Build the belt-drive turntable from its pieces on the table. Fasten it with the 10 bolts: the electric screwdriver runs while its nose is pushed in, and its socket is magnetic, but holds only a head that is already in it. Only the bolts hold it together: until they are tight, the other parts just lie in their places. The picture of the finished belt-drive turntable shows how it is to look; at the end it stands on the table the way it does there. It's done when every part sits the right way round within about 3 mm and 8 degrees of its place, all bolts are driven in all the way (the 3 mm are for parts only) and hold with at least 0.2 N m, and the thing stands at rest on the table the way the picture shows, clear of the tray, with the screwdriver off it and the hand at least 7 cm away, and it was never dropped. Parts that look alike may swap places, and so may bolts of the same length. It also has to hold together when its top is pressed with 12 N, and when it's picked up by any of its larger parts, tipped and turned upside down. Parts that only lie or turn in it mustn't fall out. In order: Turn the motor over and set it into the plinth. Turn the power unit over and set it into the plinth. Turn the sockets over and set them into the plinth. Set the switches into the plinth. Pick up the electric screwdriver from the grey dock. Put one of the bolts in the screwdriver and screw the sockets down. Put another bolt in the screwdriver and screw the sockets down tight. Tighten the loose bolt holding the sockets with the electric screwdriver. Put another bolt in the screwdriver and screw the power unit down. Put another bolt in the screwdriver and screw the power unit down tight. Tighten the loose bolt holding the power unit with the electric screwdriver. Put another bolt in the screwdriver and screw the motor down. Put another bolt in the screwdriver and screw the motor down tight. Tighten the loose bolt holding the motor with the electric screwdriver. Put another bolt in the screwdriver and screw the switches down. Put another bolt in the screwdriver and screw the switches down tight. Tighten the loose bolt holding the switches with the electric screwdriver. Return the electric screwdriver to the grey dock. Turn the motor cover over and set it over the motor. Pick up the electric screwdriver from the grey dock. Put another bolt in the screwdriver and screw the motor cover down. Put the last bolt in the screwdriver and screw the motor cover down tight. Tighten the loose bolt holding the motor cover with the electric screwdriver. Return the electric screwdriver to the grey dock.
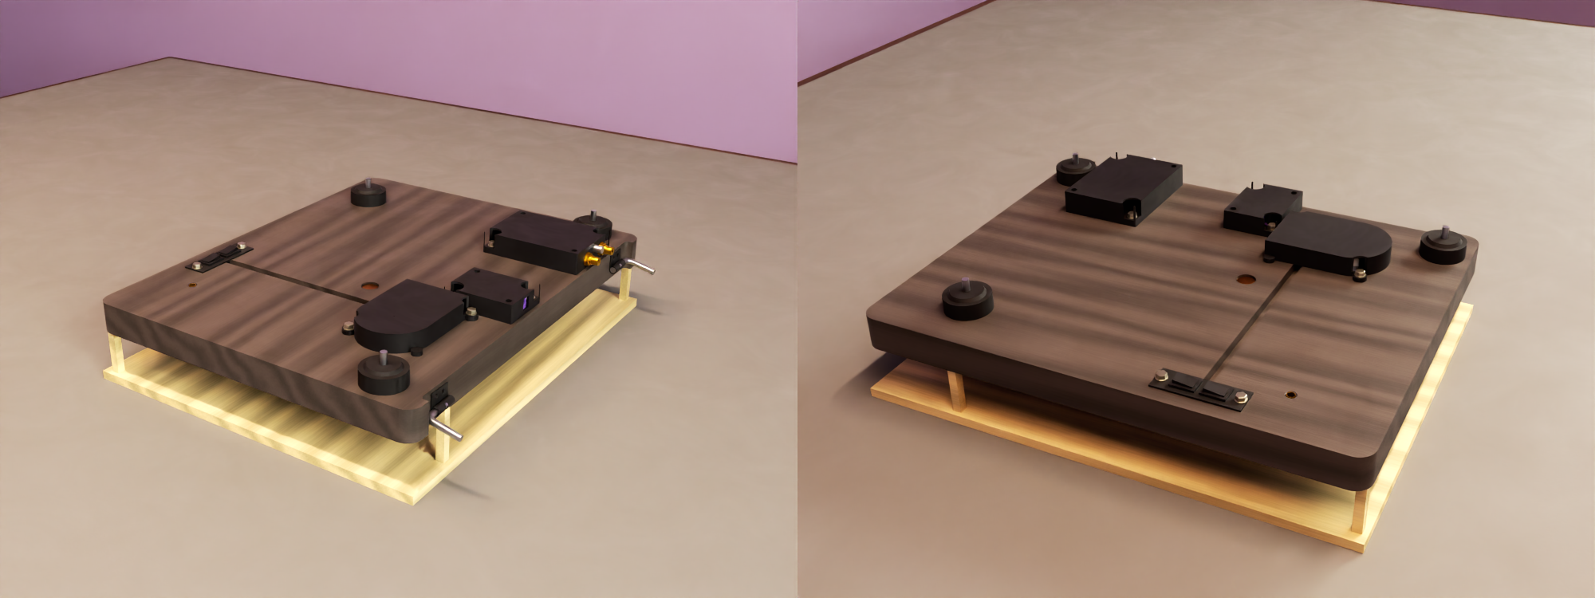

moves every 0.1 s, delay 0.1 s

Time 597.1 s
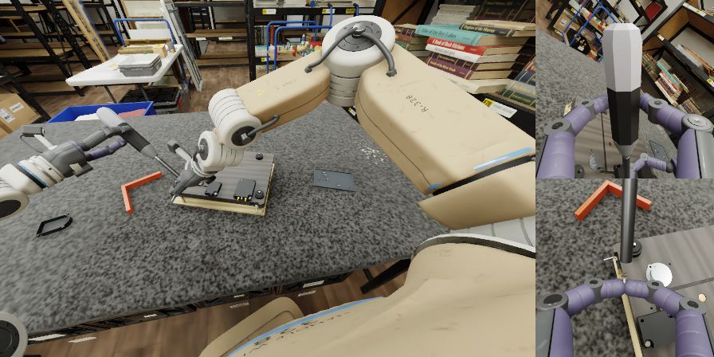C546 R437596337439572534544495590000t500493630i500506631e530520328 L410564350547505588560425472025t500521645i500479646e400581247 E471546

R499494501
hold
hold
hold
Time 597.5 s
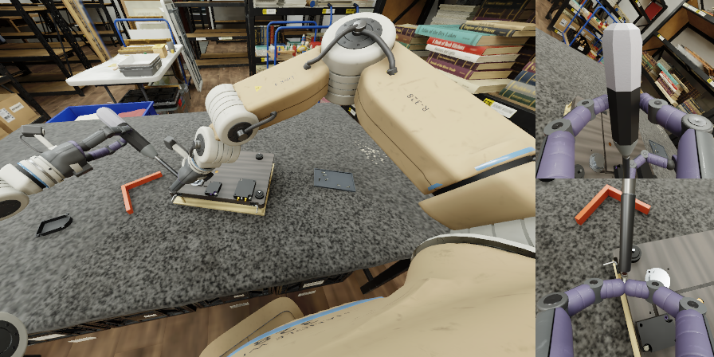C546 R436595338439572534544495590000t500493630i500506631e530520327 L410564350547505588560425472025t500521645i500479646e400581247 E471546

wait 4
Rt500504498i500494496
Rt500506496i500490494
Rt500508495i500488492
hold
hold
hold
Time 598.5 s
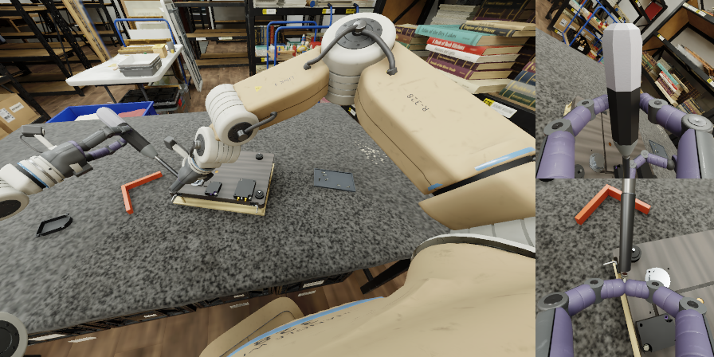C546 R436595338439572534544495590000t500493630i500506631e530520327 L410564350547505588560425472025t500521645i500479646e400581247 E471546

hold
Rt500506496i500489493
R501498499501500500500t500504498i500493496
R500498500502501499500t500503499i500495497
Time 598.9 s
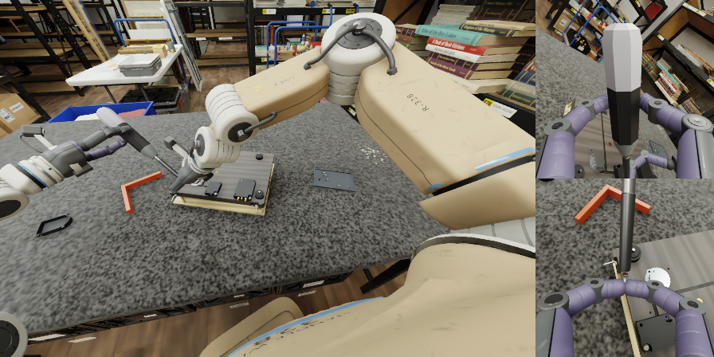C546 R436595338439572534544495590000t500494630i500506631e530520327 L410564350547505588560425472025t500521645i500479646e400581247 E471546

R500498500503503499500
R500498499504505498500t500503498
R500499498505506498500
R500498498507507497500
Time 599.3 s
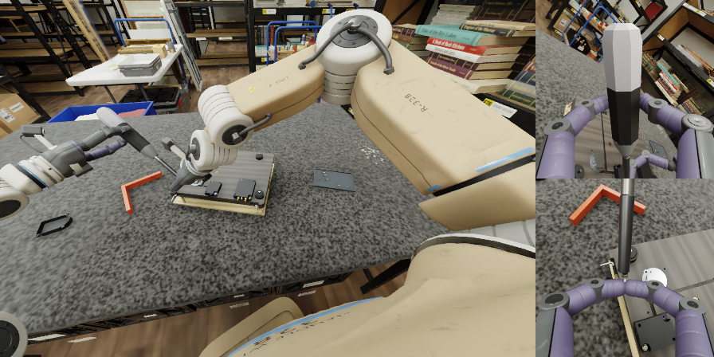C546 R436595339442572539547491588000t500494630i500506631e527519325 L410564350547505588560425472025t500521645i500479646e400581247 E471546

R500498499508508497500
R500497499508508497500
R500498498507508497500
R500498498506507497500
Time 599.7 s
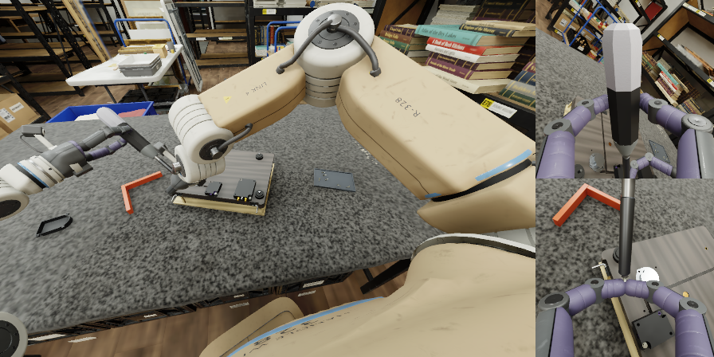C546 R436595339450569552556480580000t500494630i500506631e518517319 L410564350547505588560425472025t500521645i500479646e400581247 E471546

R501498499506505498500
hold
R501498499499500500500
R501498500497497501500
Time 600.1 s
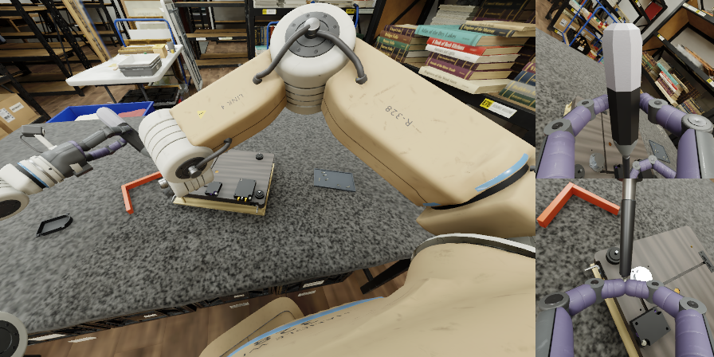C546 R435595339456566561561472574000t500494630i500506631e511518314 L410564350547505588560425472025t500521645i500479646e400581247 E471546

R502498500496496502500
R502499500495495502500
R501499500495495502500
R501498499495495502500
